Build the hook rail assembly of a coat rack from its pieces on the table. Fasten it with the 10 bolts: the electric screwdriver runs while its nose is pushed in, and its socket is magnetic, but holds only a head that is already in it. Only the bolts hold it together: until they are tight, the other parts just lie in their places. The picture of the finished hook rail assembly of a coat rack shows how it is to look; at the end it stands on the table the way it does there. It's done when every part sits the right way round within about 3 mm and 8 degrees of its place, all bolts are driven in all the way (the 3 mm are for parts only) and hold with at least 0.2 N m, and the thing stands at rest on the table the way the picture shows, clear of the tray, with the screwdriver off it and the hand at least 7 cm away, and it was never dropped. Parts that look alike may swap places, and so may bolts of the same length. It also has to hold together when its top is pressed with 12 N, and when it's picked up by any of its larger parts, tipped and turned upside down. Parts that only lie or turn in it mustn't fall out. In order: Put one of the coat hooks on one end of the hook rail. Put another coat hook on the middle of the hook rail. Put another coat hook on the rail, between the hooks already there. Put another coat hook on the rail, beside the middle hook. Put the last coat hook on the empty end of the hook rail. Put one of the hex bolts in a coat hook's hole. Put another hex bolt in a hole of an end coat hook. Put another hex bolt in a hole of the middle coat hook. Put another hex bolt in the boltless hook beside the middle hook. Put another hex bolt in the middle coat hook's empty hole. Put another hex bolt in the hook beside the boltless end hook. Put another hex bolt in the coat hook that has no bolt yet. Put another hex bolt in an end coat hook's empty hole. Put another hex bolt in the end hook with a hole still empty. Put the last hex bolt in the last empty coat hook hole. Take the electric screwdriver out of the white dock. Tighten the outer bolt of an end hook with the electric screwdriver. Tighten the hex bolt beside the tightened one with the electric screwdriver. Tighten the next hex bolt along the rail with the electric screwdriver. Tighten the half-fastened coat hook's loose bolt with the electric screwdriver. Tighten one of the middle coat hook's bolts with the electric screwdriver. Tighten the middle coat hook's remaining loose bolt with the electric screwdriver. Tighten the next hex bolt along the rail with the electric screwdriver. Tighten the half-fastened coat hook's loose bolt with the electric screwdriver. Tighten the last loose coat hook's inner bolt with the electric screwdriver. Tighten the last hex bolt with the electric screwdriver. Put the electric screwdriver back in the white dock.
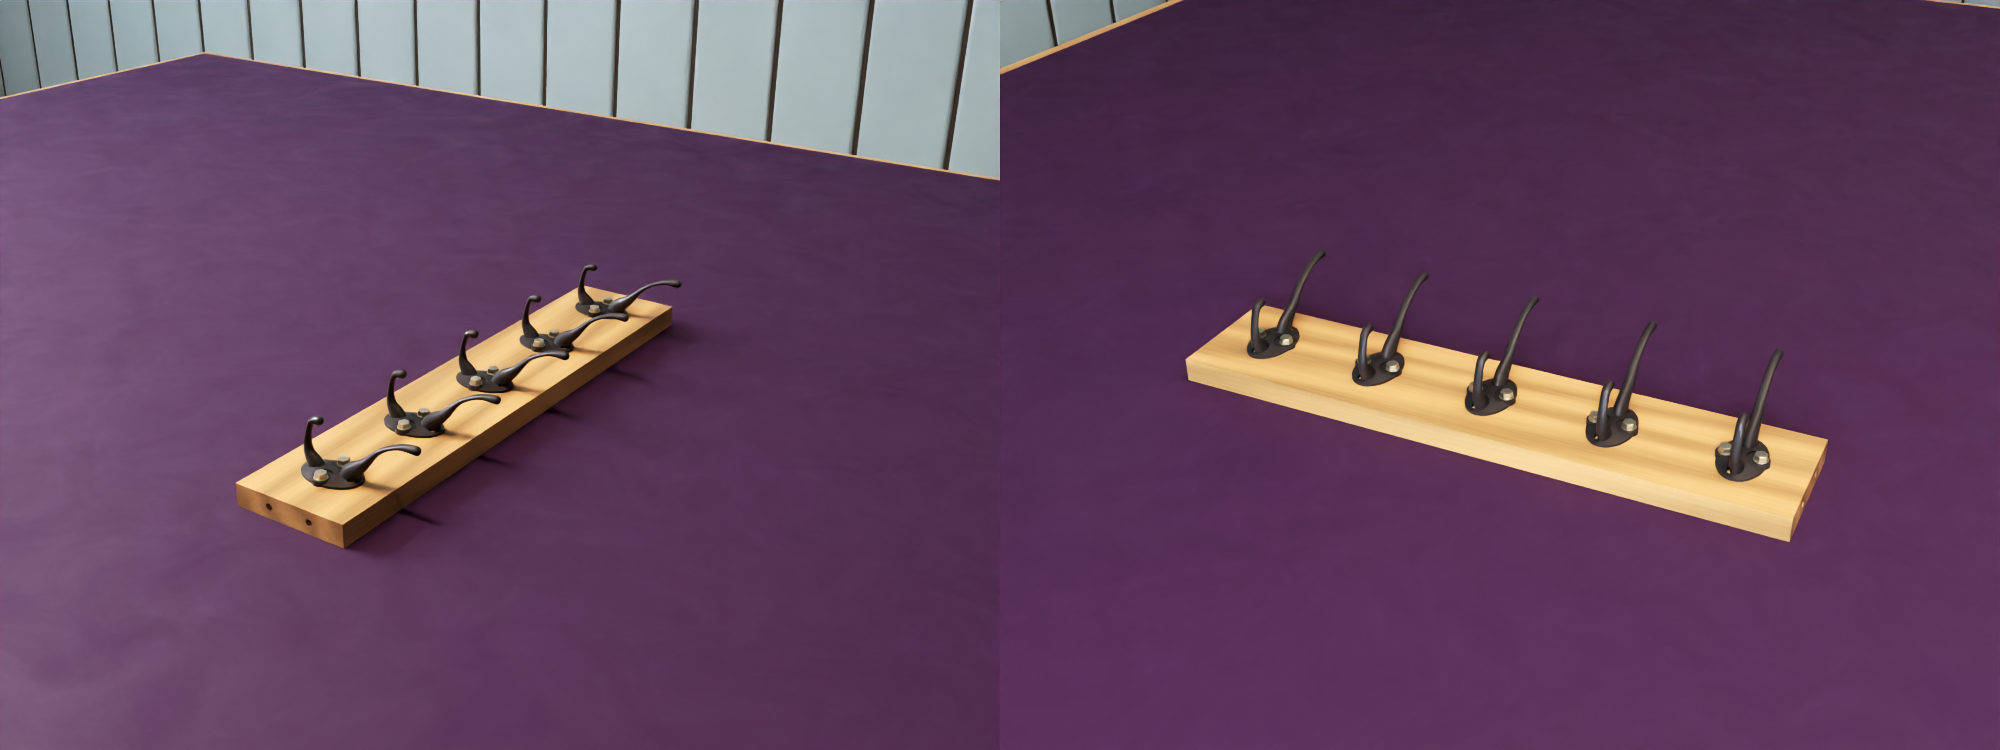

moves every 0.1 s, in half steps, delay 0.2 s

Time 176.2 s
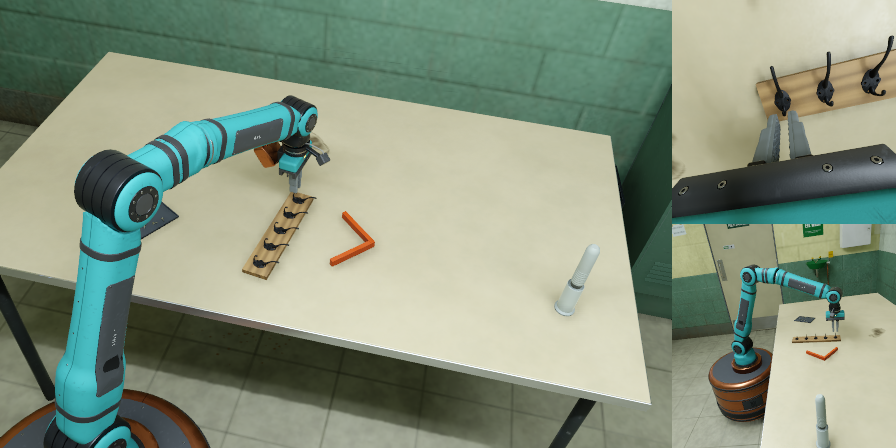C545 R485789568500600500466500406012

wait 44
R494490496
R485480493
R461474487503504501500
R437476479505506502500
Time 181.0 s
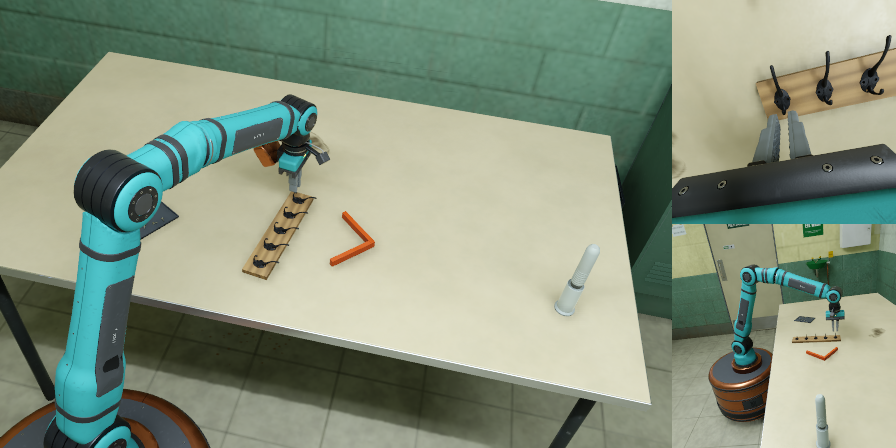C545 R485788567500600500466500406012

R408484470508510505500
R387490462509514507500
R373494458510518509500
R364496455510520509500
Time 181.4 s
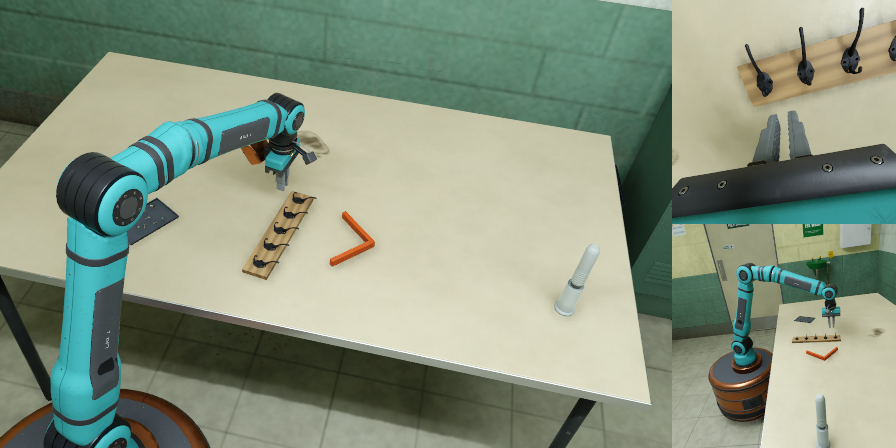C545 R475785564499600503463503407012

R363496454511522510500
R361496457511524513500
R362496457510526515500
R361496457511526515500
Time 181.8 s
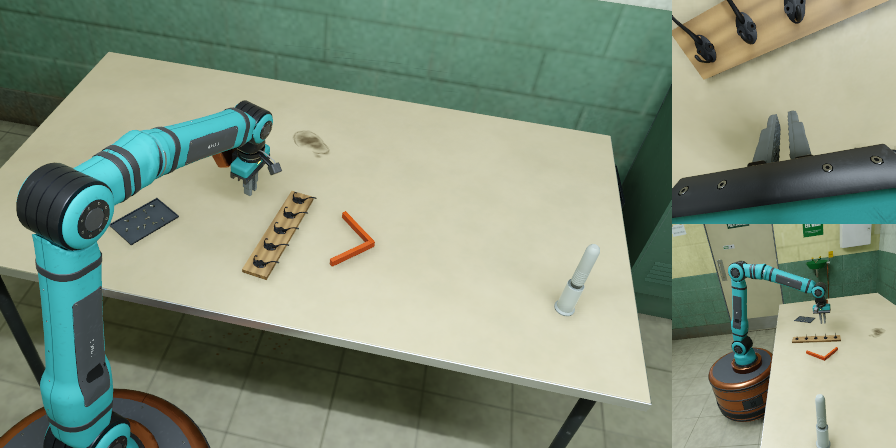C545 R453785558495599509453506412012

R362498456509524515500
R363498455508522516500
R363500454507520517500
R365498456507518515500
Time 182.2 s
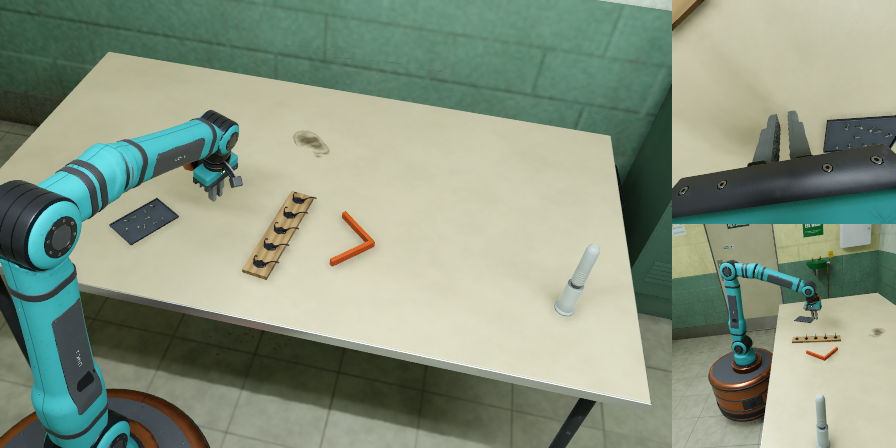C545 R432785551489598516441506420012

R370498459506514513500
R382496462503508513500
R398496468502504511500
R418496473
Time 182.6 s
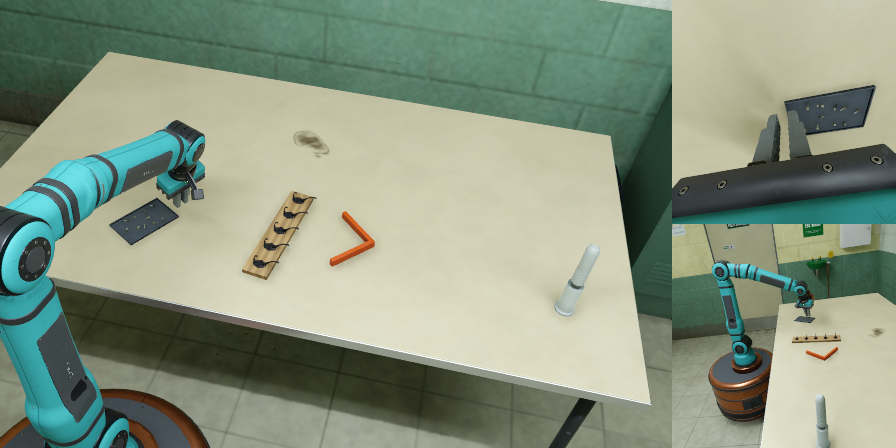C545 R411785545484597520433504426012

R440496480503500506500
R459496486
R476496492
hold
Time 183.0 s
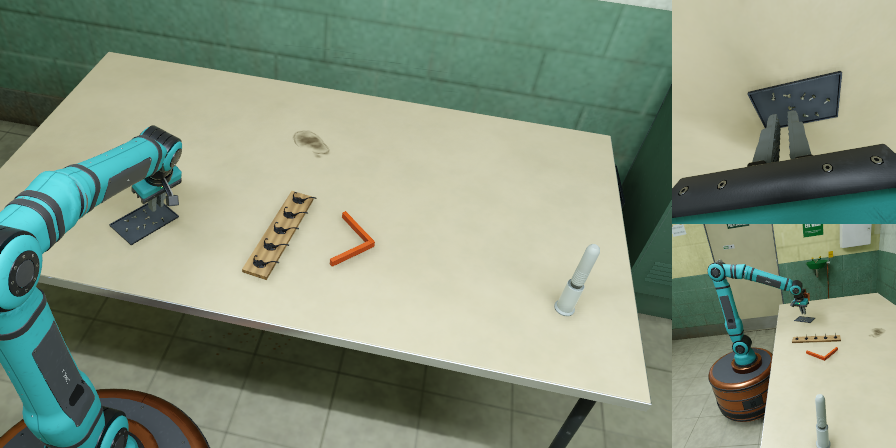C545 R398785541480596521432502427012

hold
hold
hold
hold
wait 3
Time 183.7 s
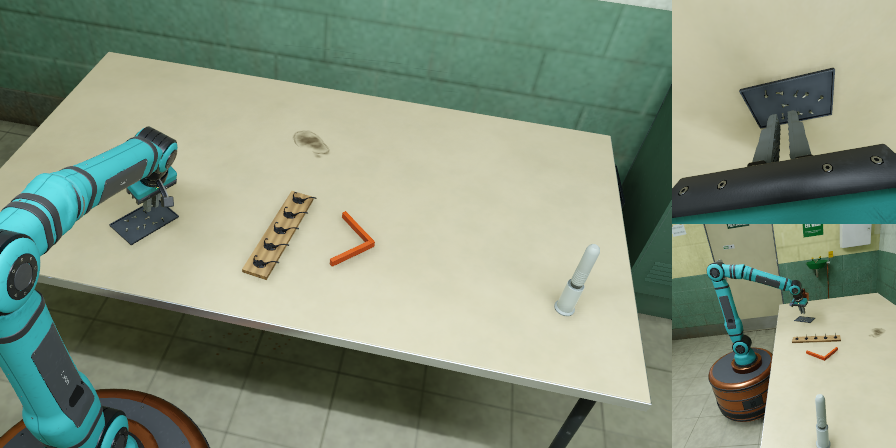C545 R396785540479595522432502427012

hold
hold
hold
hold
hold
hold
hold
hold
hold
hold
hold
hold
hold
hold
R500498497
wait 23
R500498500
R498502507498496504500
R498508516500492511500
R499514525501482524500
R498518531505472538500
R499522535515464553500
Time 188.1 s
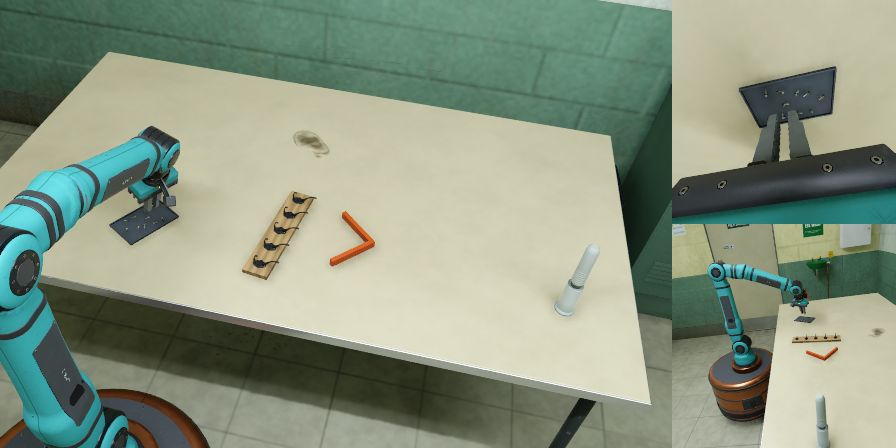C545 R396786542476595521434500425012

R499522537525460564500
R499522537538464564500
R500520538546470559500
R499518537543480547500
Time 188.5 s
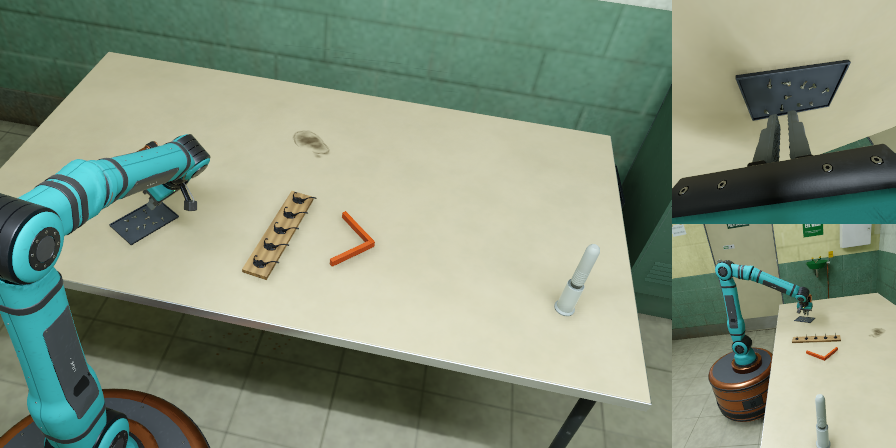C545 R395789547447583520451490413012

R500518533537488536500
R499514529524494520500
R497512520
R496506512
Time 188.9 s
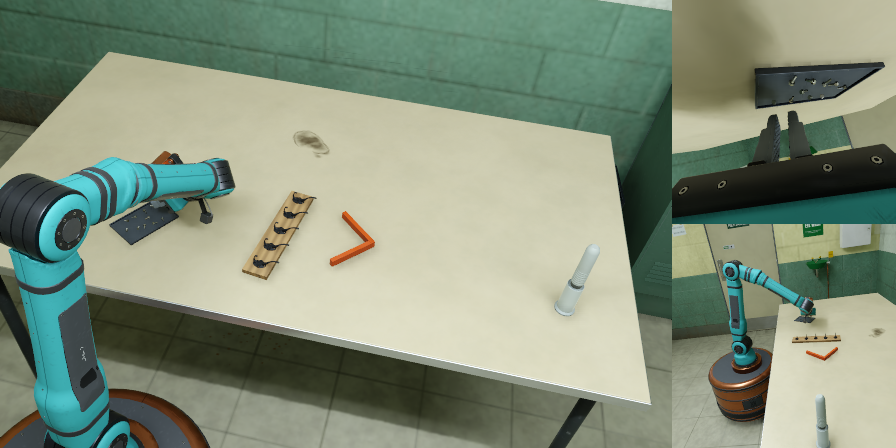C545 R395793553426561529463499407012

hold
hold
hold
hold
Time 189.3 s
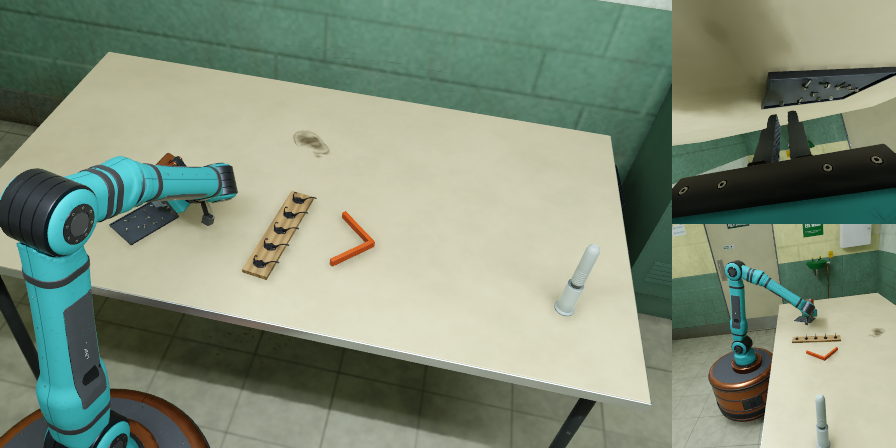C545 R395794556425558530464501407012

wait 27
R497498499
R496500500
R490502502
R486504503501498502500
R483506505
R479508506
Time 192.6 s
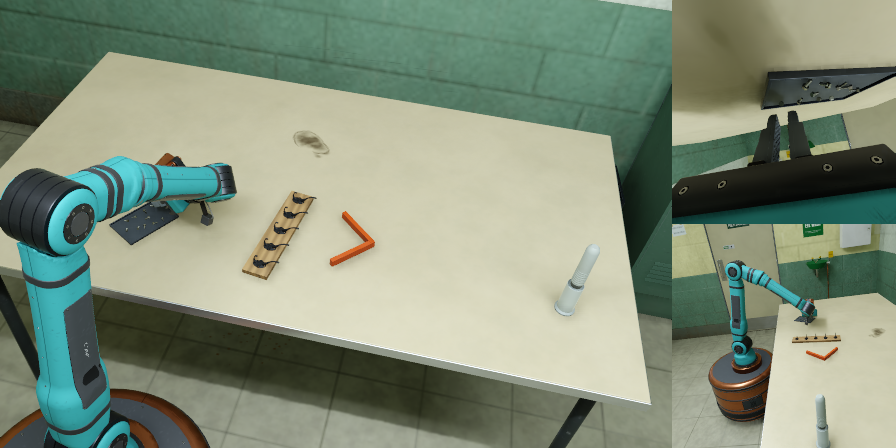C545 R394795556424558530464501407012

R479512506
R482514505
R489514504
R494514502
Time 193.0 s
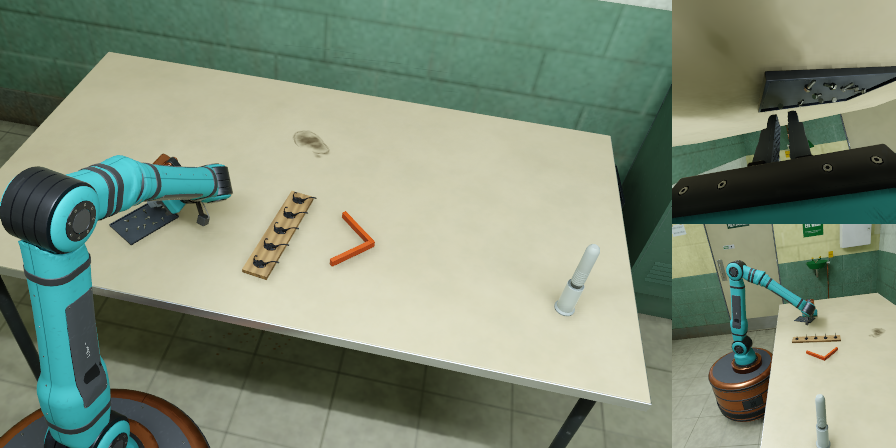C545 R391796557424557530464501407012

R497510499
R499506498
R499502498
hold
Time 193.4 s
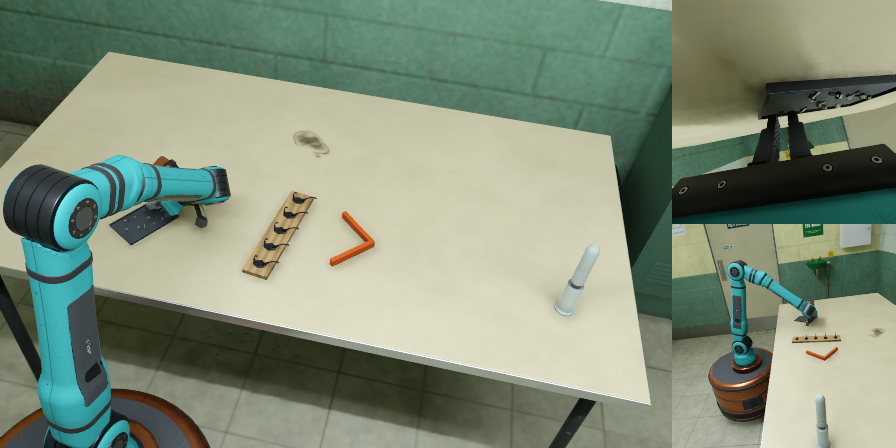C545 R390799558424557530464501407012

R499498498500498500497
hold
R499498498500500500497
hold
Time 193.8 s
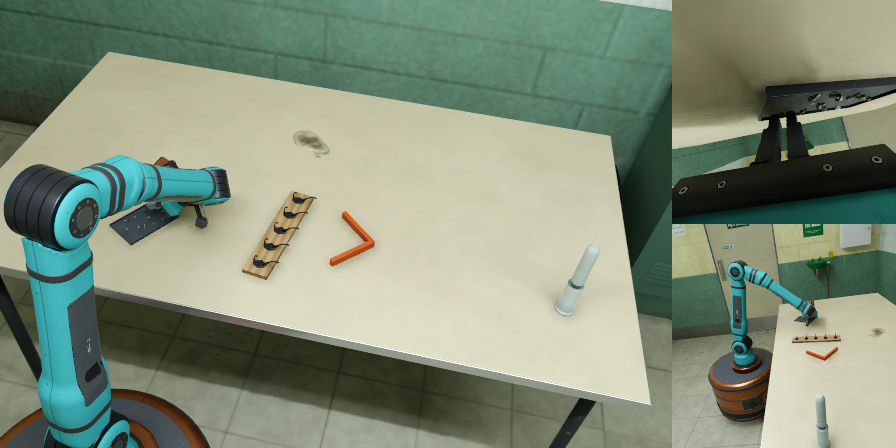C545 R390799558424557529465501406007

hold
hold
hold
hold
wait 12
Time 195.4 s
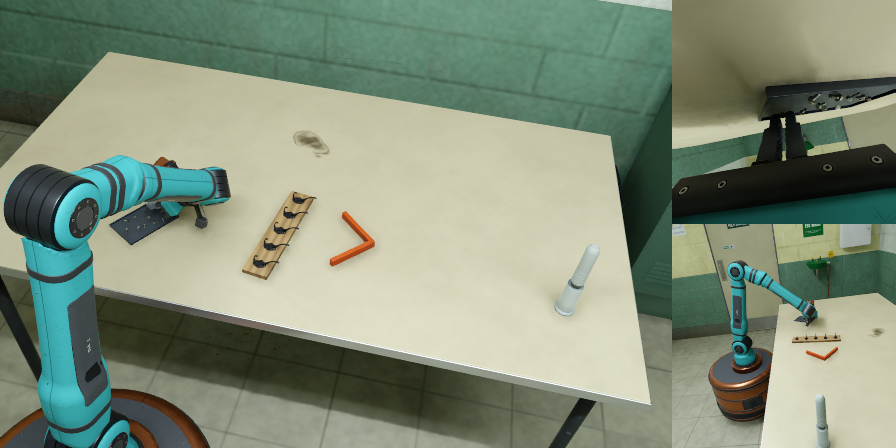C545 R390799558424557530464501407006

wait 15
R499496498
R499482498
R501464497
R507440495496498500500
R517426489487498499500
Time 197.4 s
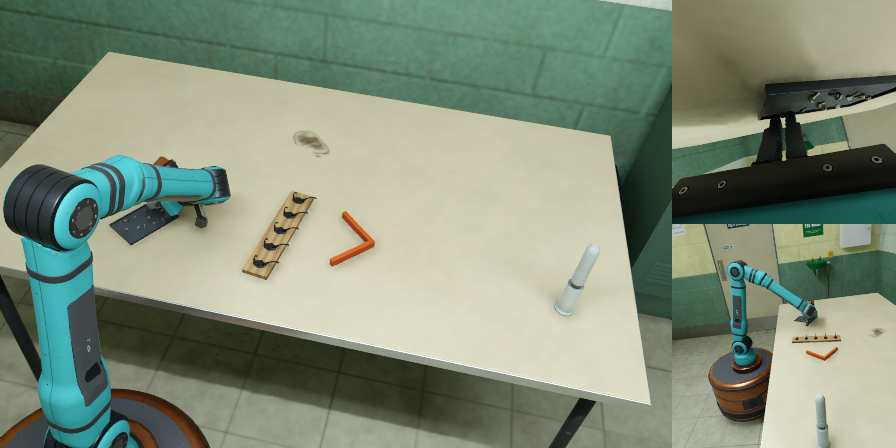C545 R390798558424557530464501407006

R545434479473504497500
R575450468459514494500
R602470459446522488500
R614482456439528483500
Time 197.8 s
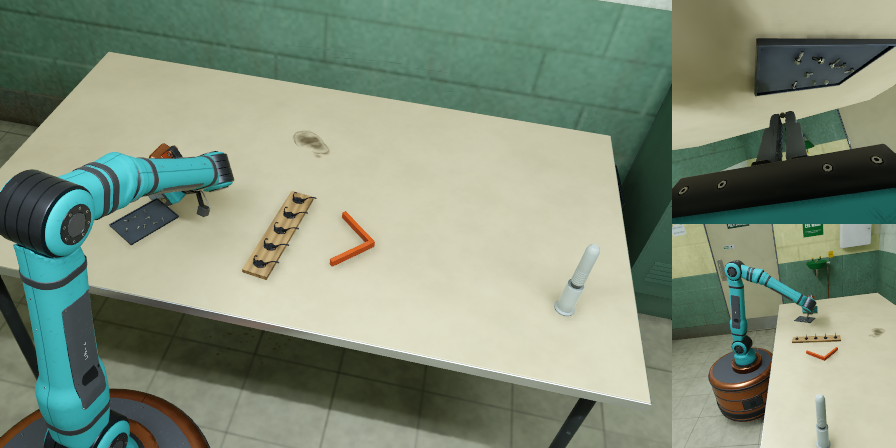C545 R393788556424560525464494407006

R615490458435532481500
R612494457435536477500
R610496459434538474500
R607496458435542469500
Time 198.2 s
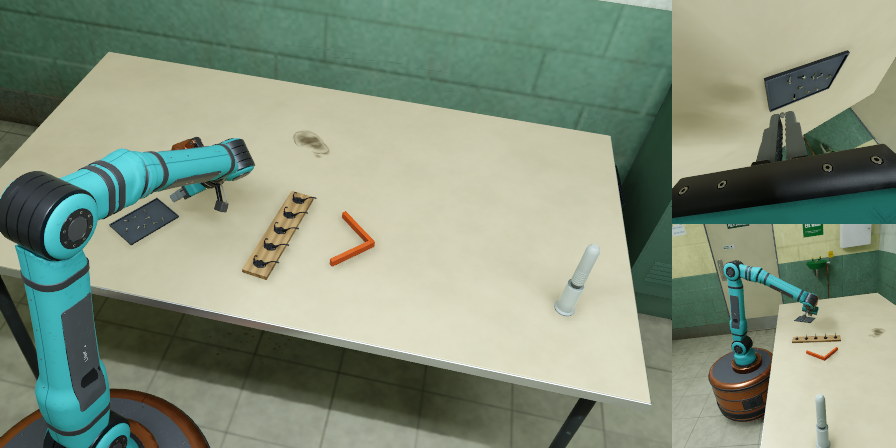C545 R411785550432572515449469420006

R605496458435544465500
R603494459438546463500
R602496459440548459500
R604498459444550457500
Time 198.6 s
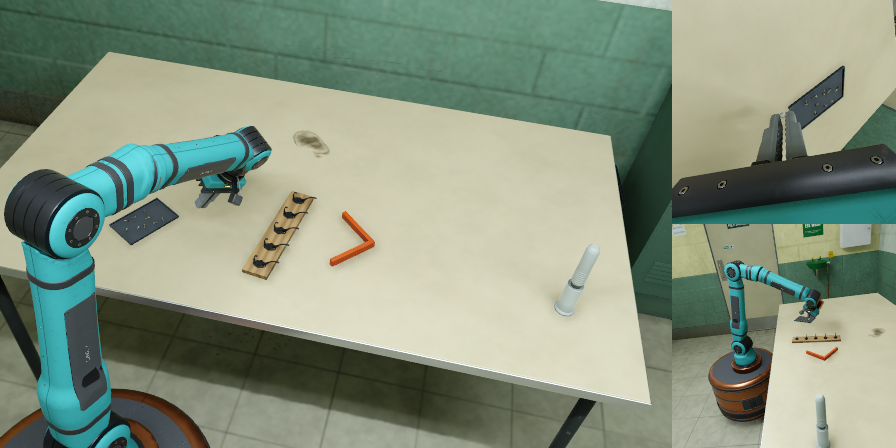C545 R427785543446584500428454448006

R604498459447552454500
R605500458451552453500
R608500457455554453500
R610500454459552453500
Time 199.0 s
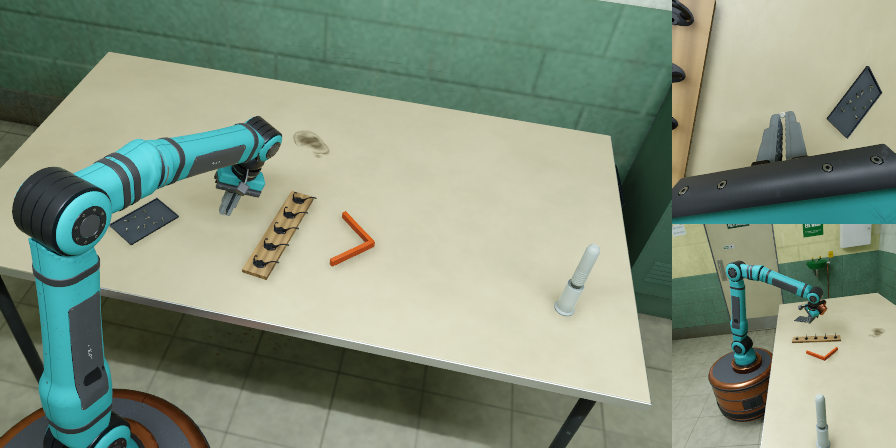C545 R444785537464592486409462484006

R609500456465550455500
R601500459471544458500
R586506465479536467500
R570510472484528475500
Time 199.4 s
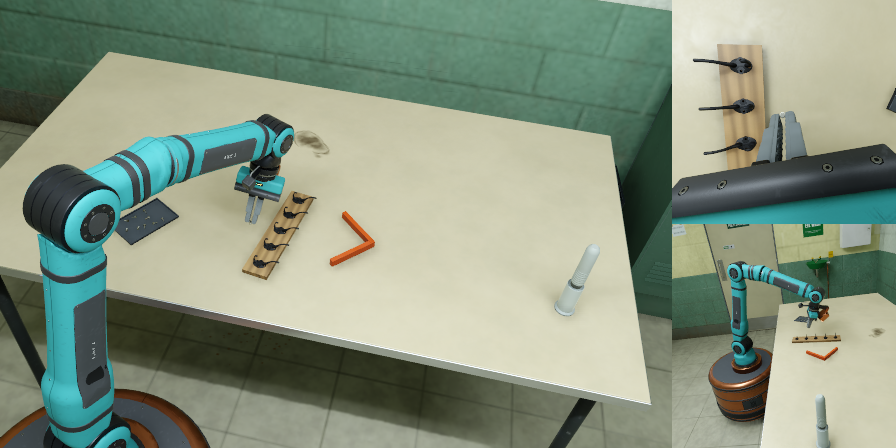C545 R461785530480594473403484517006

R545518481
R526526490495508491500
R511530494
R503532497
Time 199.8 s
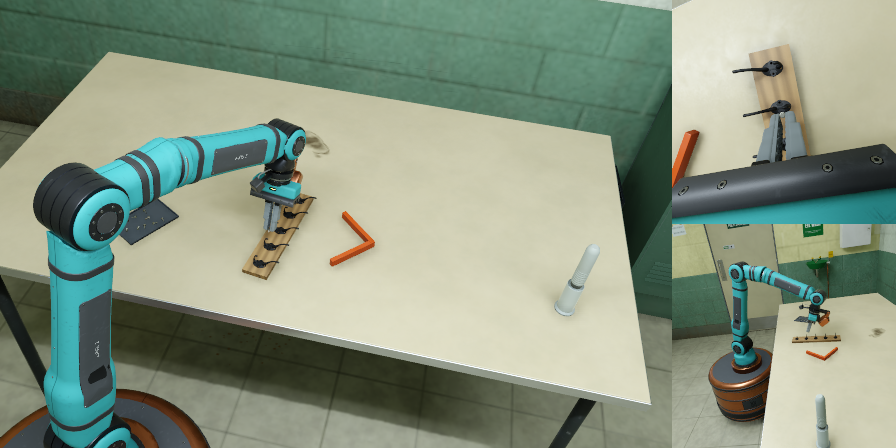C545 R472787526488594468405499533006

R499530498
R499526498
R499518498
hold
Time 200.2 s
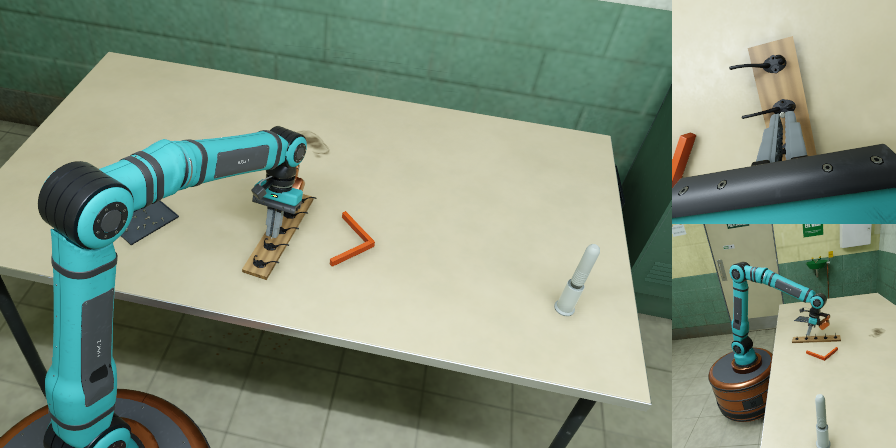C545 R473792526489594467406500533006

hold
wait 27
R498500501
R498506501
R498510501
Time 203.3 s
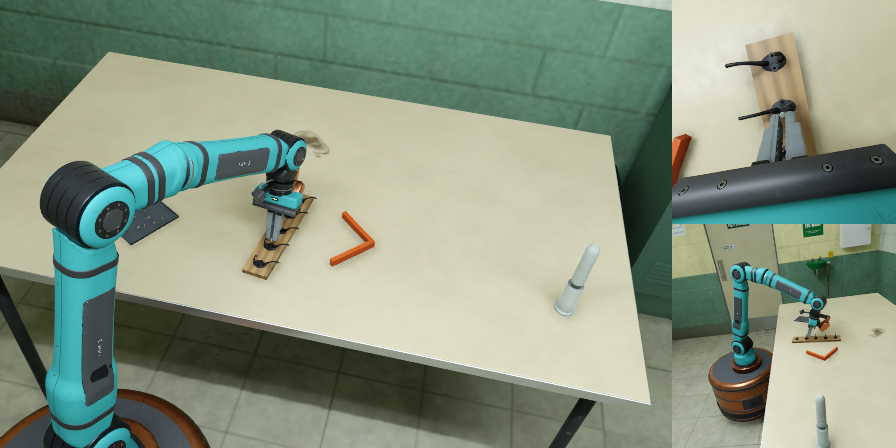C545 R473794526489594467406500533006

R498510501
R498508501
R497506499
R499504498
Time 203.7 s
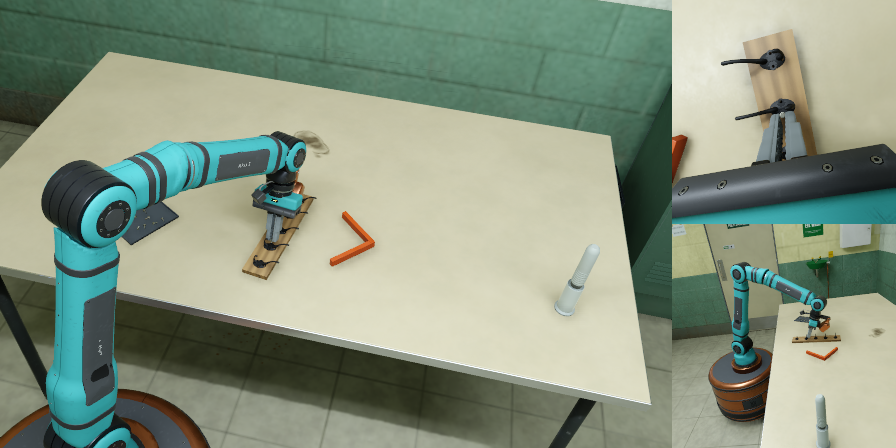C545 R472796526489594467406500533006

R499504498
hold
R499502498
R499502498
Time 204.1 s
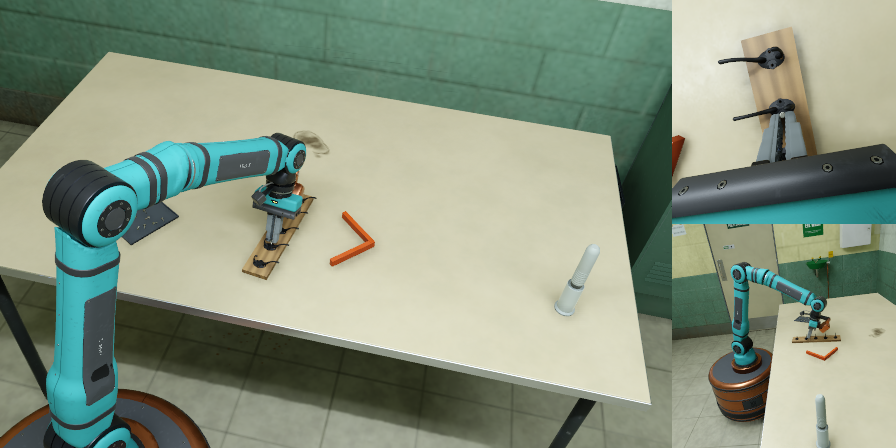C545 R472797526489594467406500533006

hold
hold
R497500499
hold
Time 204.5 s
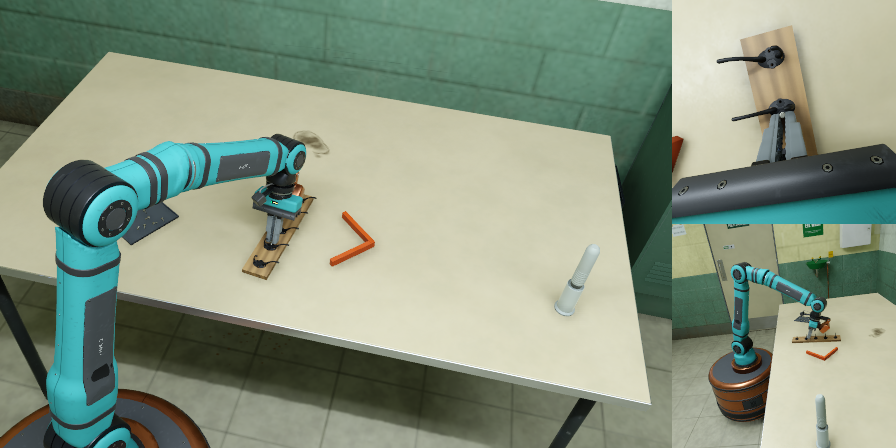C545 R472798526489594467406500533006

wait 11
R499498498500500500506
hold
hold
hold
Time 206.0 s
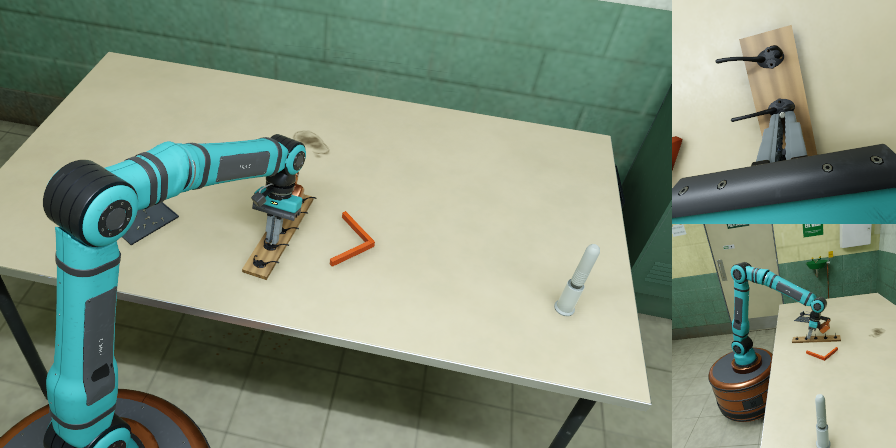C545 R472798526489594467406500533008

hold
R500496500
R501492502
R501488504
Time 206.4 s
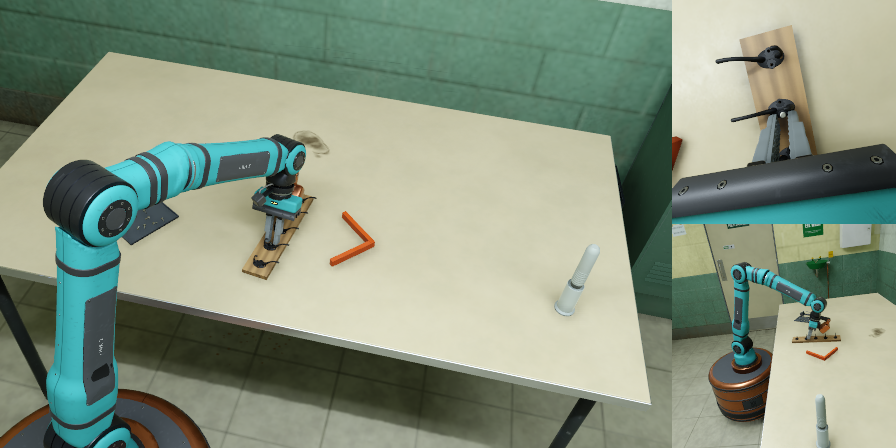C545 R472798526489594467406500533012

R500482506
R500480506
R499480504
R501484504
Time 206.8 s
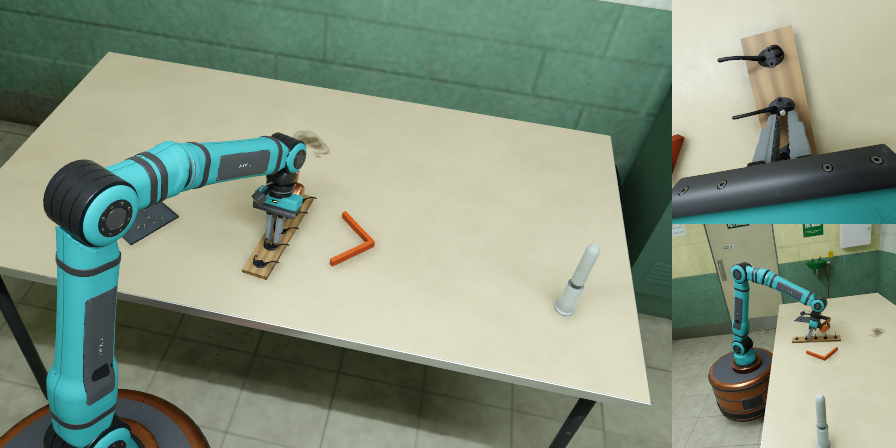C545 R473797527489594467406500533012

R501488502
hold
hold
hold
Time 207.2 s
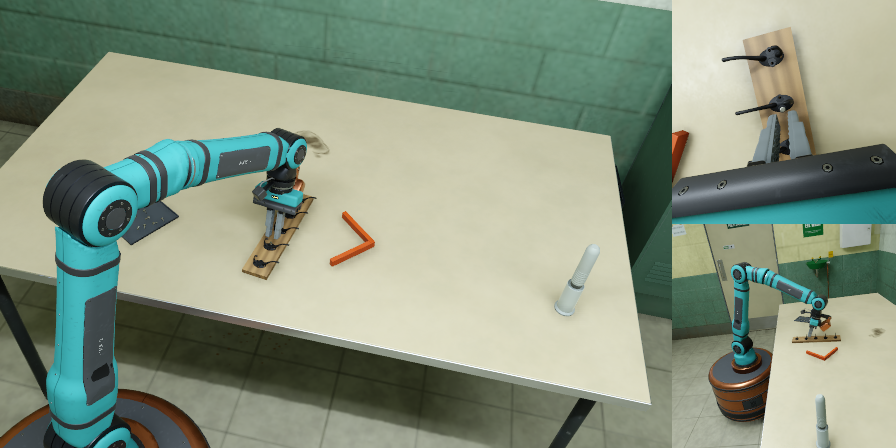C545 R473794527489594467406500533012

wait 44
R499490498
R499474498
R493458498499502496500
R483442500497506486500
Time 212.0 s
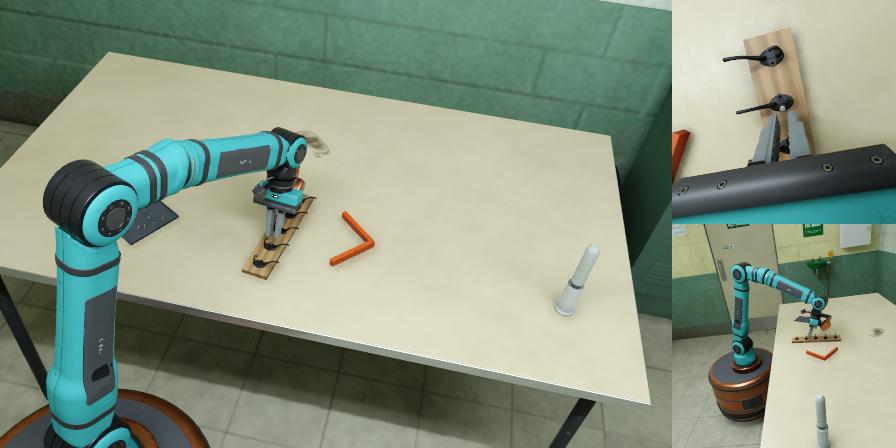C545 R473794527489594467406500533012

R461444504494510472500
R431456509493514458500
R406472511495516448500
R392484512500516442500
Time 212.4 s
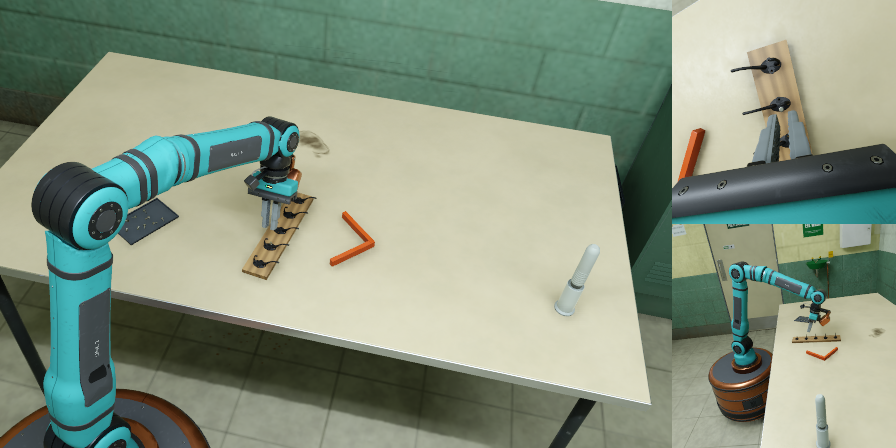C545 R470786528495594465407509536012

R389490512507514438500
R391494513515514435500
R394496513525512435500
R397498513533512437500
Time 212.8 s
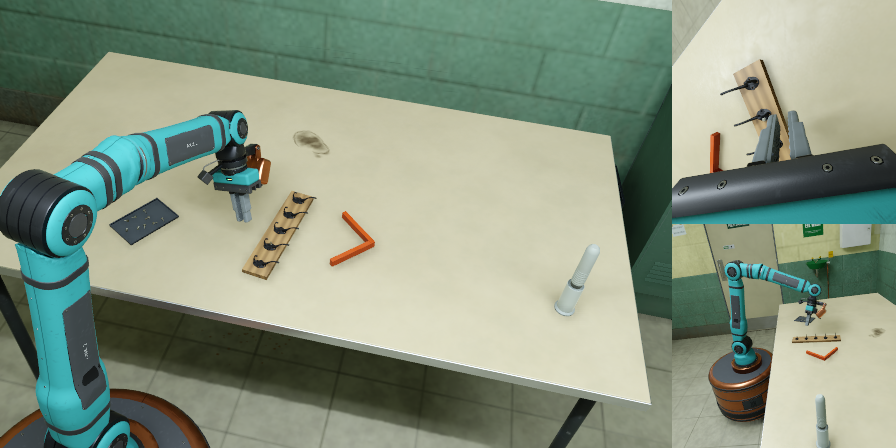C545 R453783530522591464418537544012

R397500514543508441500
R396500515550506446500
R395500513556502452500
R394498512563500458500
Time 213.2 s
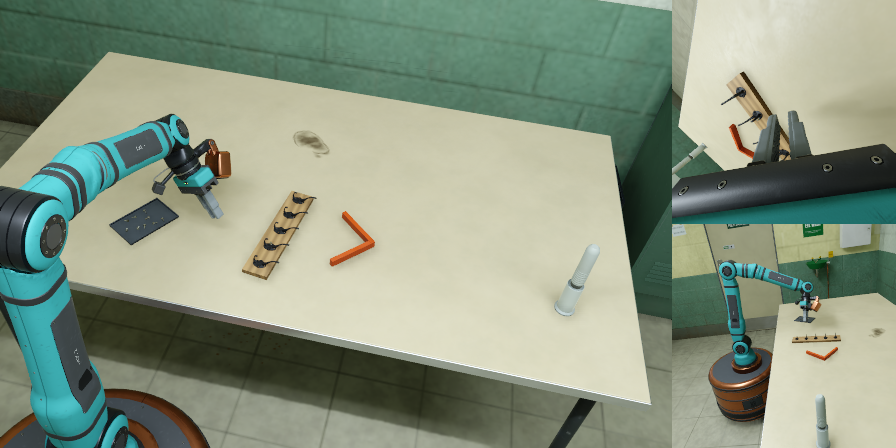C545 R437783532550583478437553557012

R390498512568496466500
R388500513571492475500
R385504516572488482500
R382506517570486492500
